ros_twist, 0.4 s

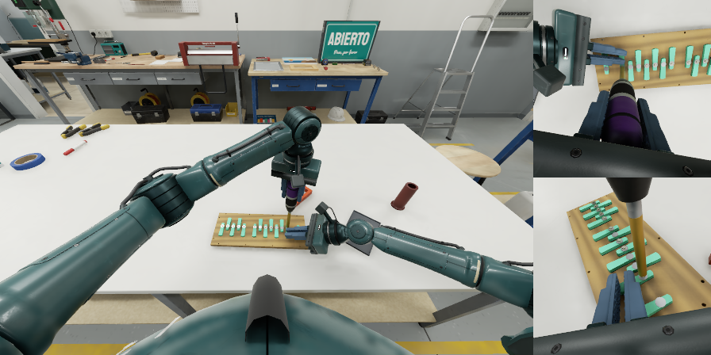R 433 -74 33, 29 81 -51, 94 -33 0, 7. L 461 -70 184, 2 0 -100, 34 94 0, 32. Base. Head 0 42. Camera 113 0 562, 74 0 -67, 0 -100 0

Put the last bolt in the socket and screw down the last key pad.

right_twist: {linear: {x: 0.000, y: 0.000, z: 0.000}, angular: {x: 0.00, y: 0.00, z: 0.00}}
right_gripper: {position: 0.009}
left_twist: {linear: {x: -0.001, y: -0.001, z: -0.010}, angular: {x: 0.00, y: 0.00, z: 0.00}}
left_gripper: {position: 0.000}
cmd_vel: {linear: {x: 0.000, y: 0.000}, angular: {z: 0.000}}
head: {pan: 0.00, tilt: 0.00}
